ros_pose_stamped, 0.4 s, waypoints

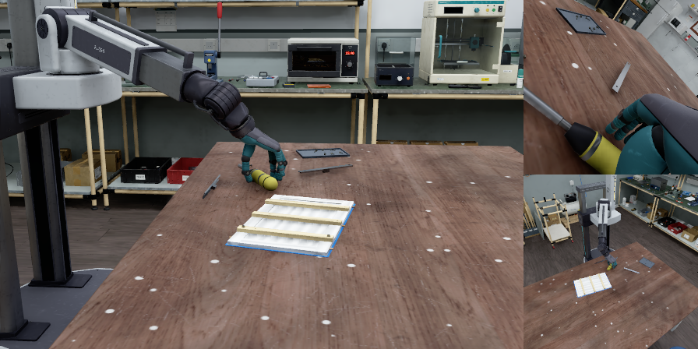R 629 -262 782, -1 0 -100, 86 50 -1, 55, tips 15 12 122, 21 82 123, 4 82 123, -13 82 120, -28 83 106. Base. Camera 753 -1671 1165, -9 96 -26, 100 9 0
pose: {position: {x: 0.6293, y: -0.2624, z: 0.7818}, orientation: {x: -0.498, y: -0.867, z: 0.002, w: 0.003}}
gripper: {position: 0.0551}
thumb: {thumb_x: 0.0148, thumb_y: 0.0119, thumb_z: 0.1221}
index: {index_x: 0.0213, index_y: 0.0817, index_z: 0.1235}
middle: {middle_x: 0.0040, middle_y: 0.0822, middle_z: 0.1231}
ring: {ring_x: -0.0126, ring_y: 0.0824, ring_z: 0.1198}
little: {little_x: -0.0277, little_y: 0.0835, little_z: 0.1060}
base: {forward: 0.0000, left: 0.0000, turn_left: 0.000}

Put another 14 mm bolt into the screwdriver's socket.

pose: {position: {x: 0.6289, y: -0.2631, z: 0.7911}, orientation: {x: -0.498, y: -0.867, z: 0.002, w: 0.003}}
gripper: {position: 0.0570}
thumb: {thumb_x: 0.0148, thumb_y: 0.0110, thumb_z: 0.1221}
index: {index_x: 0.0212, index_y: 0.0823, index_z: 0.1234}
middle: {middle_x: 0.0041, middle_y: 0.0830, middle_z: 0.1231}
ring: {ring_x: -0.0126, ring_y: 0.0833, ring_z: 0.1198}
little: {little_x: -0.0277, little_y: 0.0842, little_z: 0.1055}
base: {forward: -0.0001, left: 0.0002, turn_left: 0.000}
